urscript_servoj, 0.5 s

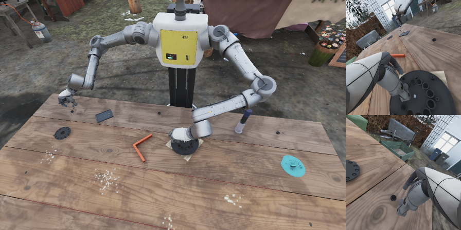R joints -21 71 -3 103 22 -68 103, 414 -748 45, 13 -6 -99, 22 -97 9, 18, tips 16 27 122, 17 75 124, 7 47 80, -11 44 71. L joints 63 48 -74 102 104 -46 -35, 568 60 54, -12 -9 -99, -1 100 -9, 18, tips 16 -26 122, 17 -75 124, 7 -47 80, -10 -43 71. Torso joints 698. Base. Camera 1037 129 870, -62 -12 -78, -17 99 -2
servoj([-0.3607, 1.2461, -0.0523, 1.7944, 0.3870, -1.1862, 1.8014]) # right
rq_move(211) # right
set_thumb([0.016, 0.027, 0.122]) # right
set_index([0.017, 0.075, 0.124]) # right
set_middle([0.007, 0.047, 0.080]) # right
set_ring([-0.011, 0.044, 0.071]) # right
servoj([1.0927, 0.8410, -1.2922, 1.7849, 1.8110, -0.7962, -0.6179]) # left
rq_move(210) # left
set_thumb([0.016, -0.026, 0.122]) # left
set_index([0.017, -0.075, 0.124]) # left
set_middle([0.007, -0.047, 0.080]) # left
set_ring([-0.010, -0.043, 0.071]) # left
set_torso([0.698])
set_base([0.000, 0.000, 0.0000])

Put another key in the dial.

servoj([-0.4010, 1.2487, -0.0547, 1.7679, 0.3704, -1.0412, 1.7348]) # right
rq_move(212) # right
set_thumb([0.016, 0.026, 0.122]) # right
set_index([0.017, 0.074, 0.124]) # right
servoj([1.0896, 0.8381, -1.2936, 1.7805, 1.8095, -0.7946, -0.6219]) # left
rq_move(209) # left
set_thumb([0.016, -0.027, 0.122]) # left
set_middle([0.007, -0.047, 0.079]) # left
set_torso([0.701])
set_base([0.000, 0.000, -0.0001])
